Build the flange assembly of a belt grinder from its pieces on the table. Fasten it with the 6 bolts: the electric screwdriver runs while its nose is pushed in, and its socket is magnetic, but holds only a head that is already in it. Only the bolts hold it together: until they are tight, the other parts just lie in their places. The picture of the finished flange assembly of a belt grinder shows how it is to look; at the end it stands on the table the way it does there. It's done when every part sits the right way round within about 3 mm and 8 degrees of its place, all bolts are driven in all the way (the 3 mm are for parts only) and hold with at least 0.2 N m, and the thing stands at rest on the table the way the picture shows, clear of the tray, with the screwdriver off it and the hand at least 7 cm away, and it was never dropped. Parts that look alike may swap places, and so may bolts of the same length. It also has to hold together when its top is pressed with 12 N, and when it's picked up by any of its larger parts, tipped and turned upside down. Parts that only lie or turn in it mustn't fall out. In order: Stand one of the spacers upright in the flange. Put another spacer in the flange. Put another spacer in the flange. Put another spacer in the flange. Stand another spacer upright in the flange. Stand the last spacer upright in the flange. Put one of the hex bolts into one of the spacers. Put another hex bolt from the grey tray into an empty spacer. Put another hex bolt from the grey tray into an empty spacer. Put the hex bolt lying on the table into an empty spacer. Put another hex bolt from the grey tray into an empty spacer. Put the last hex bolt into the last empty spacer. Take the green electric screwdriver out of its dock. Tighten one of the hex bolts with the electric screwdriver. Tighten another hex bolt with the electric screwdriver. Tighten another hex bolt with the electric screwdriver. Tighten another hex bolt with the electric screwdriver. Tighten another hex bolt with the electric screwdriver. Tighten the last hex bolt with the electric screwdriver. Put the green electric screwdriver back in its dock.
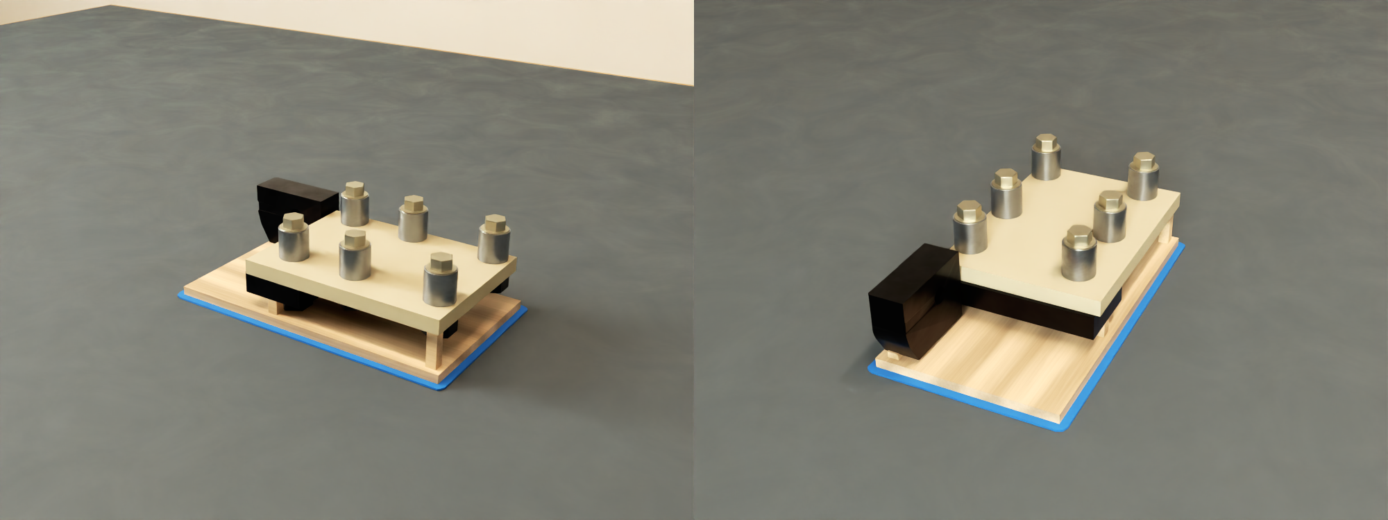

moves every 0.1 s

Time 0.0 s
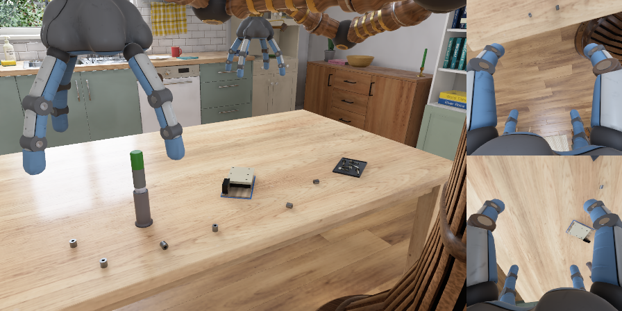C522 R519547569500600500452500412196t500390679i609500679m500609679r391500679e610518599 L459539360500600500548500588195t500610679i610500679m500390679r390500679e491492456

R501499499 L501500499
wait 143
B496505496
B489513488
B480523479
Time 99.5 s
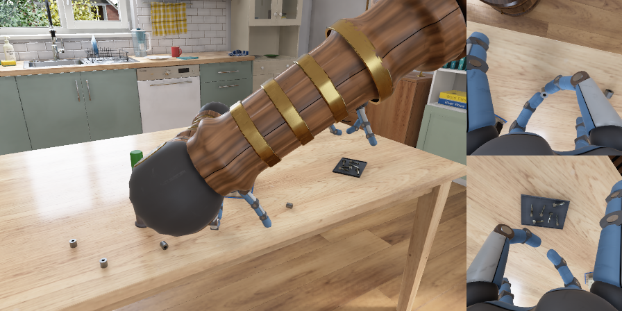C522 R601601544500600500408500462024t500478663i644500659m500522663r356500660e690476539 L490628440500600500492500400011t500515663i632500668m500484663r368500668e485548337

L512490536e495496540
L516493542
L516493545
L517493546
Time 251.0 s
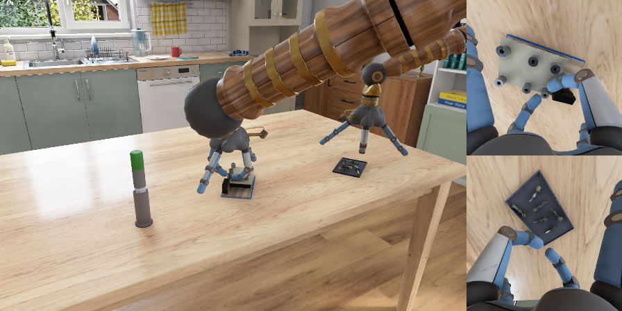C522 R621619547500600500535500594013t500484663i646500657m500516663r356500659e713502529 L497624500500600500582500443024t500521663i646500657m500478663r355500658e493539396

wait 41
R500501499
R501508498500501500500
R501515497
R501519497
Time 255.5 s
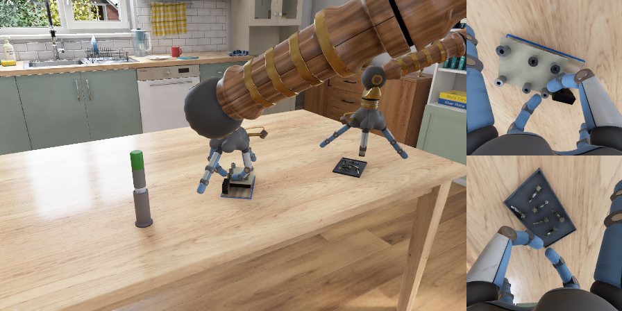C522 R621622546500600500536500593013t500484663i646500657m500516663r356500659e713505528 L497624500500600500582500443024t500521663i646500657m500478663r355500658e493539396

R501520497e492512501
R501517497
R500512499
R499509500
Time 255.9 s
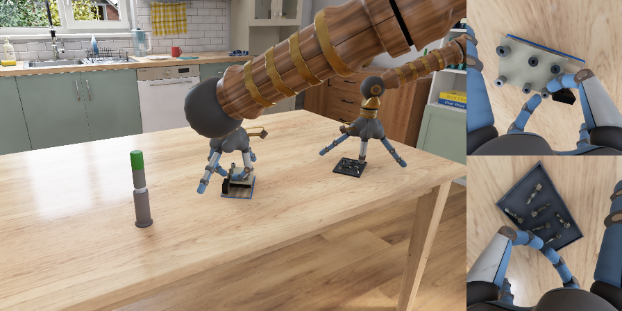C522 R621630546500600500536500593013t500484663i646500657m500516663r356500659e711509528 L497624500500600500582500443024t500521663i646500657m500478663r355500658e493539396

R497507500
R494505502
R493502503
hold
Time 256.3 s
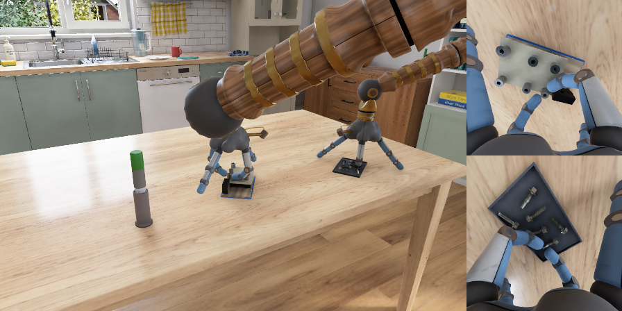C522 R619632547500600500536500593011t500484662i646500657m499515662r356500659e709512528 L497624499500600500582500443024t500521663i646500657m500478663r355500658e493539396

R498501500t500500501
Rt500499501r498500498
Rt500504501m501497501
R500501499m501496501
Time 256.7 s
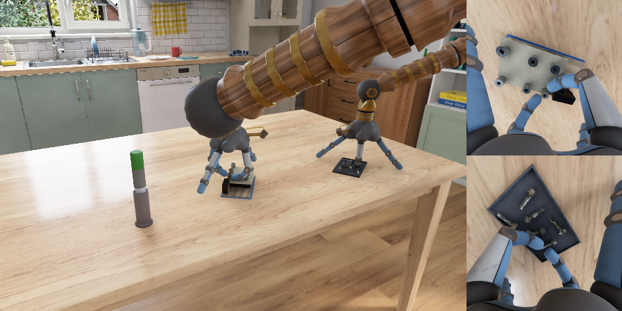C522 R619632547500600500536500593010t500485662i646500657m500515662r356500660e709512528 L497624500500600500582500443024t500521663i646500657m500478663r355500658e493539396

Rt500504501
Rt500504501m500496501
Rt500504501m500496501
Rt500499500m499500500
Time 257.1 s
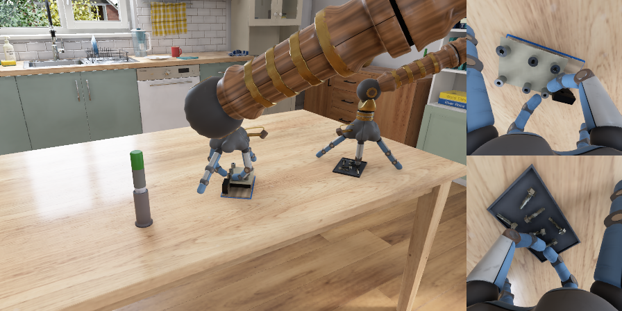C522 R618632547500600500536500593000t500491663i646500657m500510663r357500660e709512528 L497624500500600500582500443024t500521663i646500657m500478663r355500658e493539396

Rt500500498i498500502m500497497r499500499
Rt500501497i494500505m500496496r502500502
Rt500502498i493500506r504500503
Rt500502500i493500506r505500504
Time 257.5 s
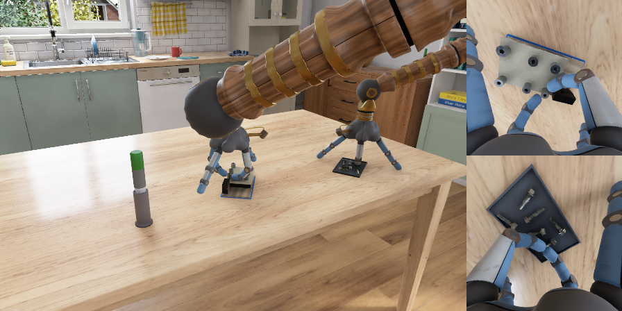C522 R618632547500600500536500593000t500490661i642500661m500509661r360500663e709512528 L497624500500600500582500443024t500521663i646500657m500478663r355500658e493539396

Ri492500506r504500503
hold
Ri496500503r501500500
Ri496500503
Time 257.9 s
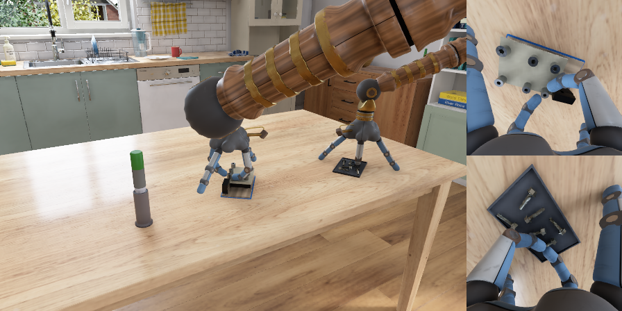C522 R618632547500600500536500593000t500491661i636500666m500510662r365500666e708512529 L497624500500600500582500443024t500521663i646500657m500478663r355500658e493539396

Ri495500503
Ri496500502
Ri496500502
R500500499i494500504
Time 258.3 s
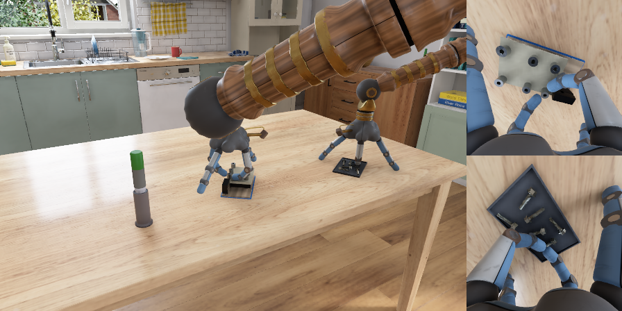C522 R618632547500600500536500593000t500491662i635500666m500510662r366500667e708512529 L497624500500600500582500443024t500521663i646500657m500478663r355500658e493539396

Ri493500505
R500499499i493500505r499500499
hold
R500498498t500503498m500495497r499500499
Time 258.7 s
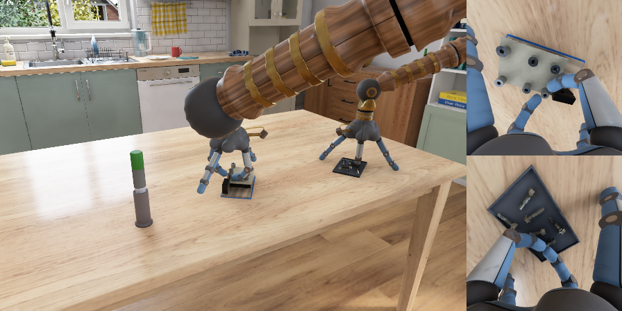C522 R618632547500600500536500593000t500490662i633500668m500509662r367500668e709511529 L497624500500600500582500443024t500521663i646500657m500478663r355500658e493539396

R500496498i493500504r501500500
R500494499t500504497i492500505m500494496r502500501
R500491499i492500505r501500501
R500488499i492500504
